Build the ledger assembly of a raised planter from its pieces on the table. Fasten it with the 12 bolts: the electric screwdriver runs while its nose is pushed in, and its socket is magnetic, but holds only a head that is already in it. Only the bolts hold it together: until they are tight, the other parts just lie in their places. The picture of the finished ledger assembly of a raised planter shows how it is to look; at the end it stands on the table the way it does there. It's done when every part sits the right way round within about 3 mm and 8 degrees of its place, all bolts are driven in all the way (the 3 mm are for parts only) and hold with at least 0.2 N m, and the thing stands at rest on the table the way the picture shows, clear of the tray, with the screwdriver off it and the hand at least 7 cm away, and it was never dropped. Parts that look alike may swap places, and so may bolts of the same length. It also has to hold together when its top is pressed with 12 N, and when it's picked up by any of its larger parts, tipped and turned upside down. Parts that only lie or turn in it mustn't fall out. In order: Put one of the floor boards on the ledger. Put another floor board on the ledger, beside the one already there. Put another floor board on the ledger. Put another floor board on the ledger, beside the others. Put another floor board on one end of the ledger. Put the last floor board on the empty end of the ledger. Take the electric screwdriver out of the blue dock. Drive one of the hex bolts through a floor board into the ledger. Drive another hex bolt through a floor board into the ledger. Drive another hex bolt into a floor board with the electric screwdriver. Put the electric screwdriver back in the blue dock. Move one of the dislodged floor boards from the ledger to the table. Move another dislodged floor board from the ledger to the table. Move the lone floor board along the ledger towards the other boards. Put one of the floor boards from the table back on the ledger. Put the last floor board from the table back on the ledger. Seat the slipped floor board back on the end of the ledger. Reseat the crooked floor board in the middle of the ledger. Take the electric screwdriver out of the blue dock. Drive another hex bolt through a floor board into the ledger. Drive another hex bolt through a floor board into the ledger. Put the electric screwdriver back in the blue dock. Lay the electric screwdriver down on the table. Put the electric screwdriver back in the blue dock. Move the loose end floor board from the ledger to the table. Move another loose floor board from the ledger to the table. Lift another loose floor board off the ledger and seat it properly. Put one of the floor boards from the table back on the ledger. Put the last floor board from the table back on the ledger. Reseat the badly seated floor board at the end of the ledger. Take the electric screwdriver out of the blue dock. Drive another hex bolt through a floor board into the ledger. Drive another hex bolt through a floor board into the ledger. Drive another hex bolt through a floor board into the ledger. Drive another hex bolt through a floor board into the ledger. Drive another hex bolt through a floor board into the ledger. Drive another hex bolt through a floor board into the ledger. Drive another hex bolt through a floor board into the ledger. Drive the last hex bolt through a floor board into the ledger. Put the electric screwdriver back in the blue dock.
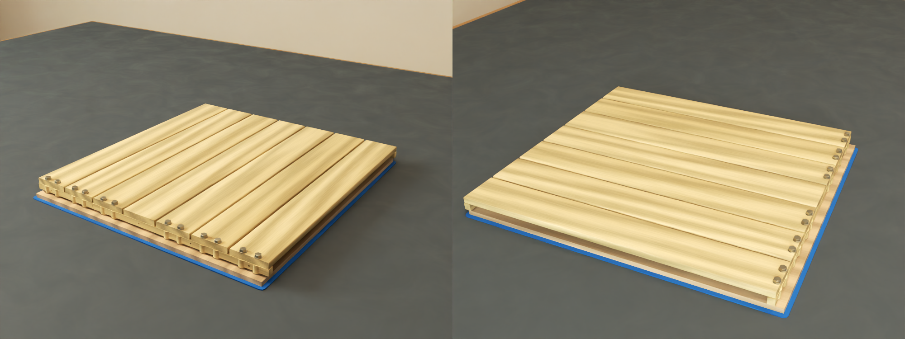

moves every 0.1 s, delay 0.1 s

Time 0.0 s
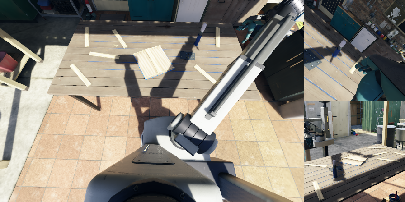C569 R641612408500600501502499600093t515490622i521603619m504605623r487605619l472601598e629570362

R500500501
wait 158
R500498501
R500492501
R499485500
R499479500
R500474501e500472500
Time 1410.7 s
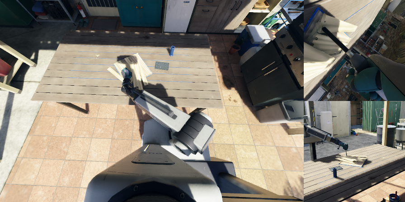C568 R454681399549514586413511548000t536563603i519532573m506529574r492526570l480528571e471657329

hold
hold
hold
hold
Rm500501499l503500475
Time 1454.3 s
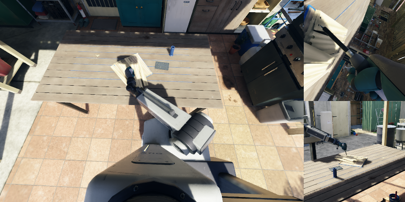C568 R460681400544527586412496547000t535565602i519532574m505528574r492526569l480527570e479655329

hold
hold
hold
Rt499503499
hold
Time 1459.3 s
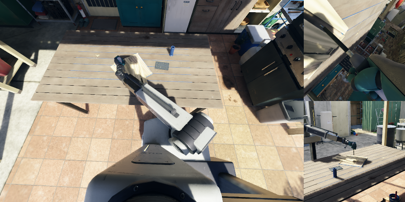C568 R436675426540514591409518537000t536565602i519532574m505528574r492526569l480527570e458652354

hold
hold
hold
Rl503501477
hold
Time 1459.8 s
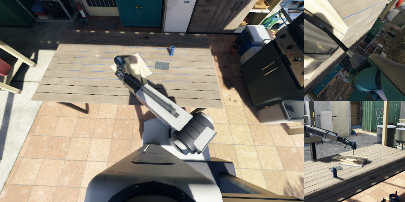C568 R436675426540514591409518537000t535565602i519532574m505528574r492526569l480527570e458652354

hold
hold
hold
R501500501
R501501501
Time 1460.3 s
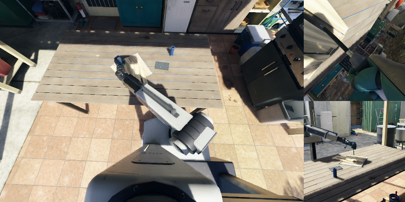C568 R436675426540514591409518537000t535565602i519532574m505528574r492526569l480527570e458652354

R501502501
R501503500
R501503500t499502498
R501503500l502501477
R501503501
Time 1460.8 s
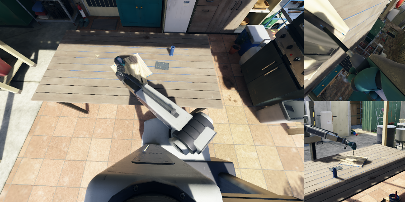C568 R436677426540514591409518537000t535565601i519532574m505528574r492526569l480527570e458653354

R501503501
R501503501
R501504501t499502499
R501503501
Rr499503483
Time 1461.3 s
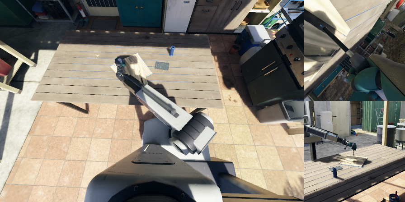C568 R436679426540514591409518537000t535565601i519532574m505528574r492526569l480527570e458655354

Rt499502500
hold
hold
Rt499503499
hold
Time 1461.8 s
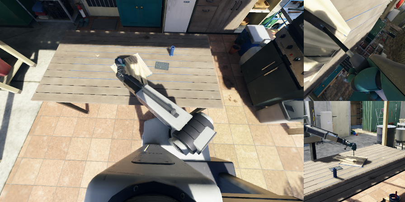C568 R436679426540514591409518537000t536565602i519532574m505528574r491526569l480527570e458655354

Rt499504498
hold
hold
hold
hold
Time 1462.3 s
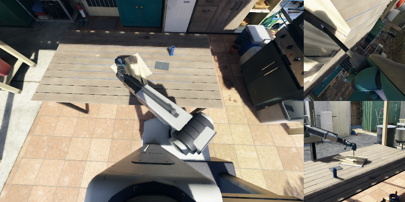C568 R436679426540514591409518537000t536565602i519532574m505528574r491526569l480527570e458655354

Rt499503497
Rr500503483
hold
hold
hold
hold
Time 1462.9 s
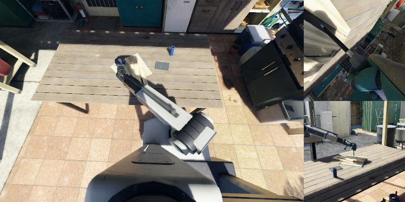C568 R436679426540514591409518537000t536566601i519532574m505528574r492526569l480527570e458655354

hold
Rt498503499
hold
hold
hold
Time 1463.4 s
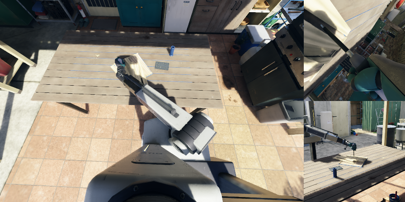C568 R436679426540514591409518537000t535566601i519532574m505528574r492526569l480527570e458655354

Rt499503499
hold
Rl503501477
Rt499503498
hold
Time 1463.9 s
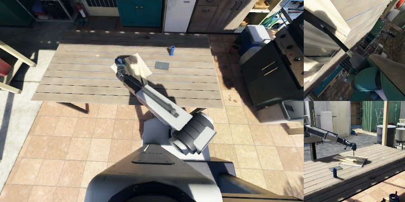C568 R436679426540514591409518537000t536565602i519532574m505528574r492526569l480527570e458655354

hold
hold
hold
hold
hold
hold
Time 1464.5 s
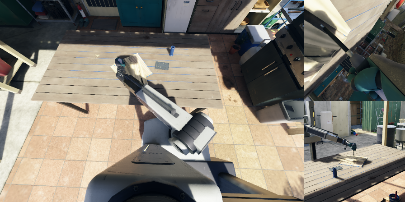C568 R436679426540514591409518537000t536565602i519532574m505528574r492526569l480527570e458655354

Rl502501477
hold
hold
hold
hold
hold
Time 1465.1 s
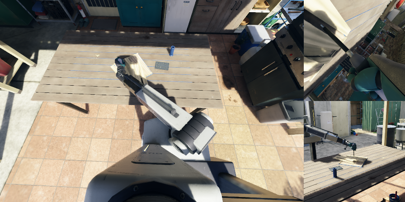C568 R436679426540514591409518537000t536565602i519532574m505528574r492526569l480527570e458655354

hold
hold
hold
hold
hold
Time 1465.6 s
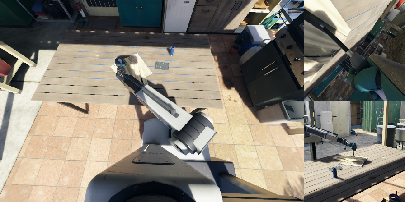C568 R436679426540514591409518537000t536565602i519532574m505528574r492526569l480527570e458655354

Rt498503498
Rr499503483
hold
hold
Rt499502499
hold
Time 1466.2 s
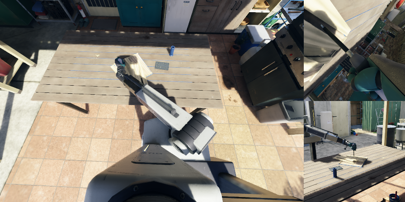C568 R436679426540514591409518537000t535566602i519532574m505528574r491526569l480527570e458655354

hold
hold
hold
hold
hold
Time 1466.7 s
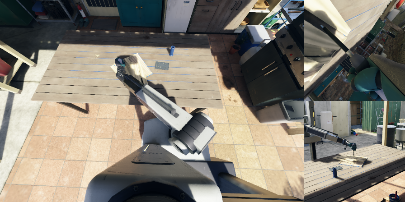C568 R436679426540514591409518537000t535565602i519532574m505528574r491526569l480527570e458655354

hold
Rr500503483
R502500501
hold
R502499502
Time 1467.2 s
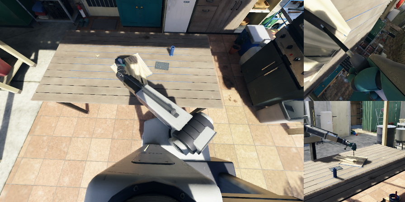C568 R437680426540514591409518537000t535565602i519532574m505528574r492526569l480527570e458655355

R503499502
hold
R503500501
R503500501l503501477
R503500502
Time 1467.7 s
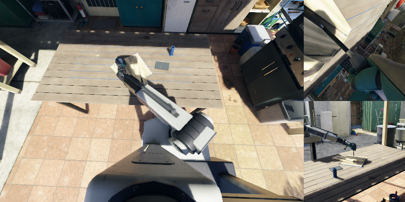C568 R438680427540514591409518537000t535565602i519532574m505528574r492526569l480527570e459655355

R503499502
R503499502
hold
R502500501
hold
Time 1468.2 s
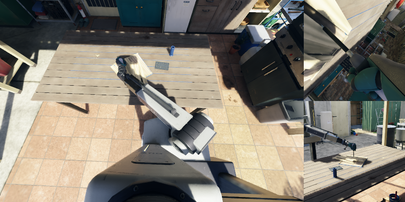C568 R438680427540514591409517537000t535565602i519532574m505528574r492526569l480527570e460655355

R502499501
Rl502501477
R502499502
R503500502
hold
R501499501
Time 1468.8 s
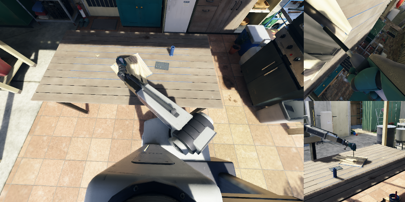C568 R439680428540515590409517537000t535565602i519532574m505528574r492526569l480527570e460655356

R500499501
hold
hold
Rr499503483
hold
